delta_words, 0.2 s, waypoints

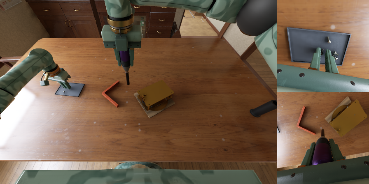R -47 264 320, 0 100 0, 100 0 -1, 34. L -432 514 399, 0 100 0, -97 0 23, 13. Base. Head 0 55. Camera 535, 0 82 57, 100 0 0

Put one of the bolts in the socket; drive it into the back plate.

R up 1 tipaway 0 close 34 L up 5 near 1 close 1 B500500500
